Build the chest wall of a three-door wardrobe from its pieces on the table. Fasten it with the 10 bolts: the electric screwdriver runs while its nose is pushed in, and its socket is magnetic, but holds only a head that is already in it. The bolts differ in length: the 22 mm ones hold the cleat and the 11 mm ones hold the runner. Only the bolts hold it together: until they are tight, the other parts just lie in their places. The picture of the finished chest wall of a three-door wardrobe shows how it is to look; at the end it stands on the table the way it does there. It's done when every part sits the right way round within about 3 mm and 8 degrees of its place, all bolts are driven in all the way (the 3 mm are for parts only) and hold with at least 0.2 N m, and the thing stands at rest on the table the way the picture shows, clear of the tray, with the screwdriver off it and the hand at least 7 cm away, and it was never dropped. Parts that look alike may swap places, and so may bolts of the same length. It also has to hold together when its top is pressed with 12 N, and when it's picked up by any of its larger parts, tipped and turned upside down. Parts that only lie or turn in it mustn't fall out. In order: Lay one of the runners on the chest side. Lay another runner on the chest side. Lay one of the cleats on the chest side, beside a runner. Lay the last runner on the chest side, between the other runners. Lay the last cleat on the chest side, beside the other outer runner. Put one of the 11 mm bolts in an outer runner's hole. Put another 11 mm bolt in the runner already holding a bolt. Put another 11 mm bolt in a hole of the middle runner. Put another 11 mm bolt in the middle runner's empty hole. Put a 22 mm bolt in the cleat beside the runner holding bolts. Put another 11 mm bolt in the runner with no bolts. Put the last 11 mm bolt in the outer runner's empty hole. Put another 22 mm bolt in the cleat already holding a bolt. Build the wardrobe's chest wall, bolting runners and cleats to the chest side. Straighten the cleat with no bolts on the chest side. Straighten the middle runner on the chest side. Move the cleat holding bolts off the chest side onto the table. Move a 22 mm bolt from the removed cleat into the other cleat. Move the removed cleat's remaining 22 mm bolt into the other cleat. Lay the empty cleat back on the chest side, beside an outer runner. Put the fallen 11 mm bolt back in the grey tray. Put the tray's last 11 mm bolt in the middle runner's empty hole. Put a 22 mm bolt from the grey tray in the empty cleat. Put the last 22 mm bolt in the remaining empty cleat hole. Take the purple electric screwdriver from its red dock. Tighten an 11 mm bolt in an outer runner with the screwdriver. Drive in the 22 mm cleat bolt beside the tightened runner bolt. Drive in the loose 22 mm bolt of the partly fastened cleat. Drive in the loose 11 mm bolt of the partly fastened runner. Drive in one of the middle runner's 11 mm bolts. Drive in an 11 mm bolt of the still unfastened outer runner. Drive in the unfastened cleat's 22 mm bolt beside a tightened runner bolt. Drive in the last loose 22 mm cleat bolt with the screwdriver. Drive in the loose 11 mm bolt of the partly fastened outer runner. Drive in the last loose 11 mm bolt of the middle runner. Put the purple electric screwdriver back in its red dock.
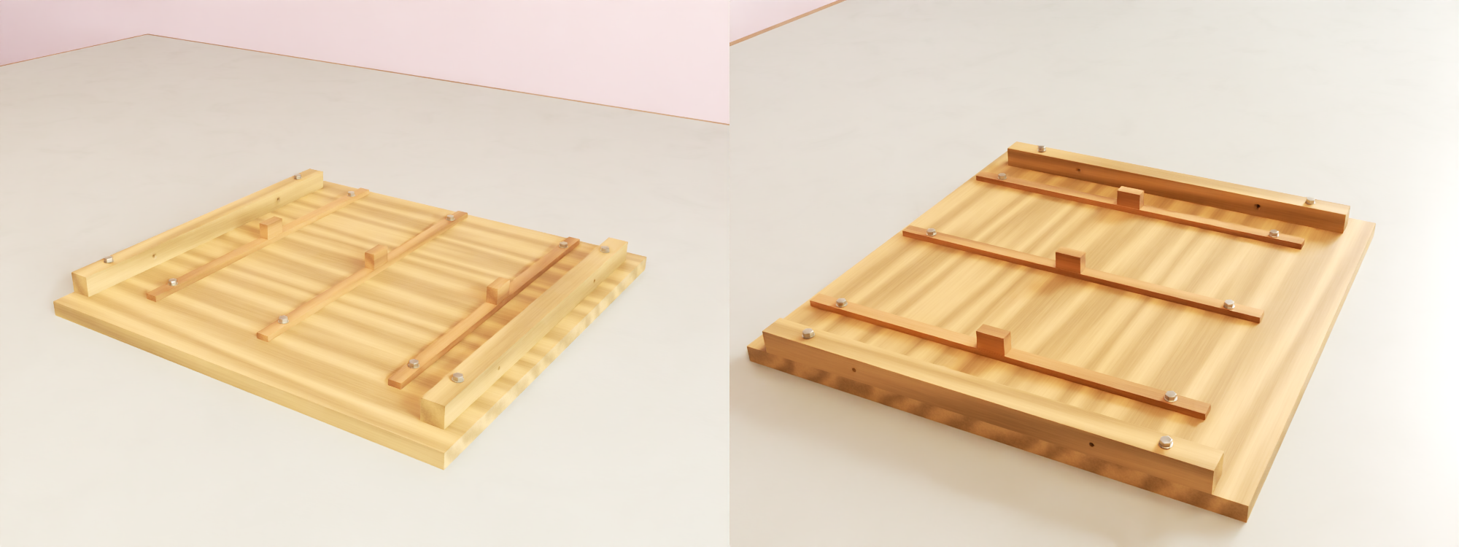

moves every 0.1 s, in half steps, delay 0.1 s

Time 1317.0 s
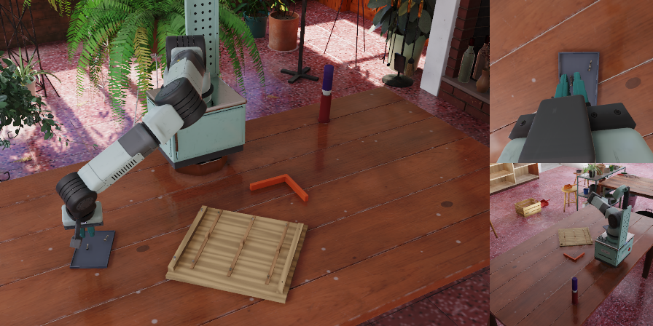C532 R398753560490588546598500520012e462664577

R496502498500504500500
hold
R500500500
hold
hold
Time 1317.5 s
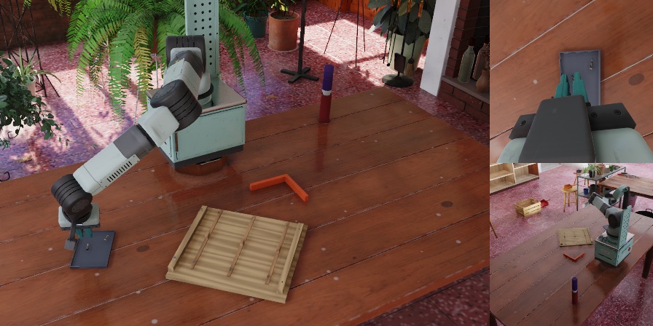C532 R397753559492588547599500516012e459666576

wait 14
R500500500502500500500
R500502500504500502500
R500506498508500501500
R500512494518500503500
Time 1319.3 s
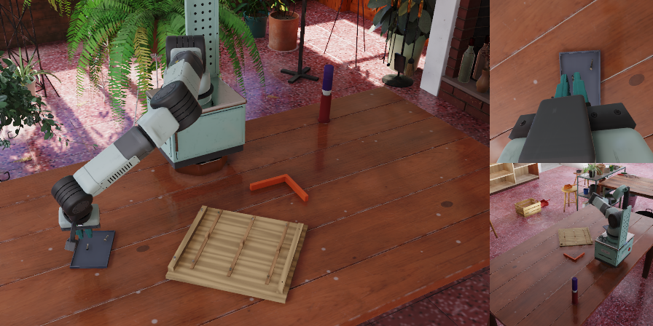C532 R397754559491587548599501516012e459666576

R500518494526500504500
R502522494530500506500
R500522494530500506500
R500522498526498504500
